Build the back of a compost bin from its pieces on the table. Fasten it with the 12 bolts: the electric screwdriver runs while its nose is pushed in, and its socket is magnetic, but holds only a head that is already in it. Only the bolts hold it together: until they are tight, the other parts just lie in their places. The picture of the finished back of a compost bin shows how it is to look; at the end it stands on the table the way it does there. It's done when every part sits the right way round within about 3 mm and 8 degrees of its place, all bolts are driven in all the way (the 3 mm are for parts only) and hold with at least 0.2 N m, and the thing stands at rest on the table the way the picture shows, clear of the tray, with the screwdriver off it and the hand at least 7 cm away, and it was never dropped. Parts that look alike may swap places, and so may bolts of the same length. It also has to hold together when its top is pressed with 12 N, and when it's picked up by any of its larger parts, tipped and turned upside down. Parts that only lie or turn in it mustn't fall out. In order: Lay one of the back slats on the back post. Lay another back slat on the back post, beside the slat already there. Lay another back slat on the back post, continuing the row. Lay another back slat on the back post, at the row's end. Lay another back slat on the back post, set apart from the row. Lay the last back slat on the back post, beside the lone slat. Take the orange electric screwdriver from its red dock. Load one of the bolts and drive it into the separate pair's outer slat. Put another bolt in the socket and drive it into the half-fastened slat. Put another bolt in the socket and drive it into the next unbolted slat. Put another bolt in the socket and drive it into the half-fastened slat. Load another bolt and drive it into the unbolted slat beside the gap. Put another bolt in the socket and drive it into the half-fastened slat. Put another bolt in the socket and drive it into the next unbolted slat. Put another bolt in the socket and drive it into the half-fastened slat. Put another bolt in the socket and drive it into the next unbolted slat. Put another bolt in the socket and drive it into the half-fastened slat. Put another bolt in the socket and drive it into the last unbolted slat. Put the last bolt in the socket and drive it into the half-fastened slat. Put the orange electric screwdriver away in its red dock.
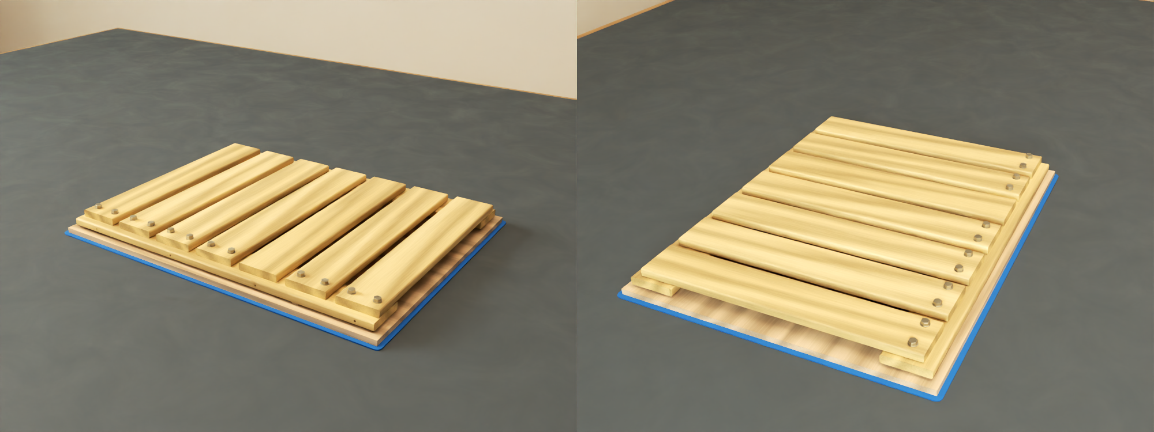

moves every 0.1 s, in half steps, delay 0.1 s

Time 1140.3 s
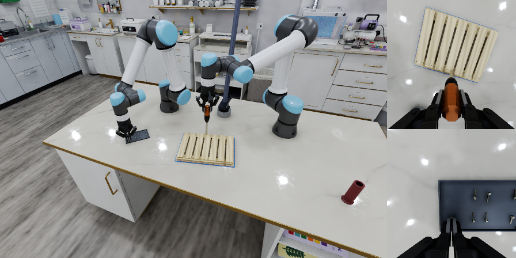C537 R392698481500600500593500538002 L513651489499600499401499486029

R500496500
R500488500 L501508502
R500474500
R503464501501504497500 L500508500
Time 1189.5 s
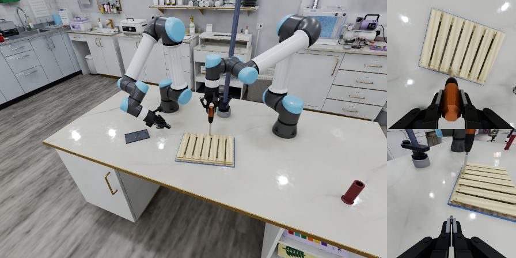C537 R454683494577562511514500401002 L519652488499600499401499486029

L498506501
hold
L500504500
hold
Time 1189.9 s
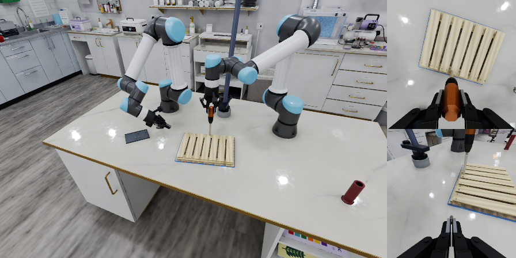C537 R454683494578562511514500401002 L519653489500600499401499486029

L500506500
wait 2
L500506500
hold
L499506498
hold
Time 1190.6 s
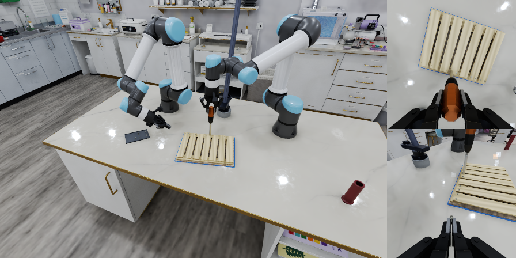C537 R454683494578562511514500401002 L519653488499600499401499486029

hold
L500506500
hold
hold
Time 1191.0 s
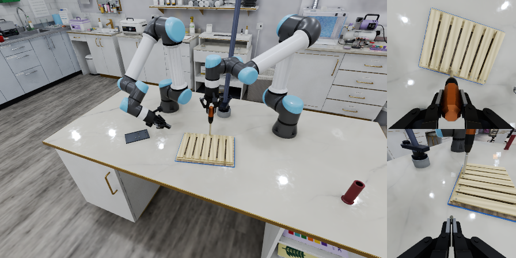C537 R454683494577562511514500401002 L519653488499600499401499486029

L500508500
hold
hold
hold
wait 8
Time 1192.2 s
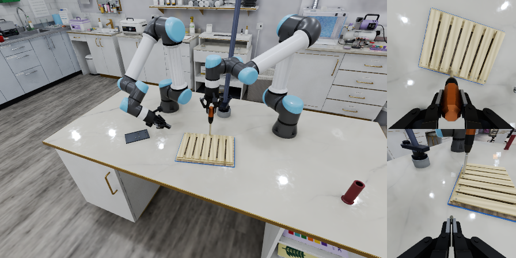C537 R454683494577562511514500401002 L519653488499600499401499486029

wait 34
L500502500
L500496500
L500496500
L500498500
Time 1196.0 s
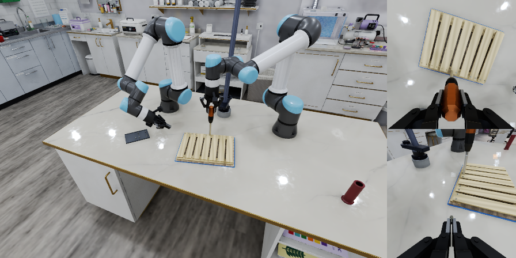C537 R454683494577562511514500401002 L519652488499600499401499486029

L498494501
L498492501
L498486501
L497484499
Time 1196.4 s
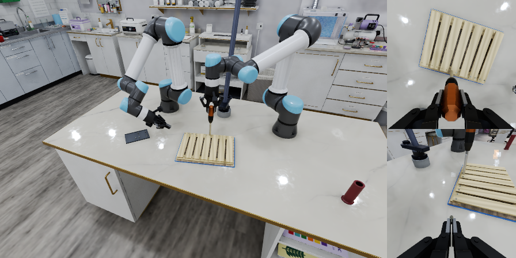C537 R454683494577562511514500401002 L519651489499600498401499486029

L496480501
L491478505501500502500
L479480507499500509500
L464484512499500515500
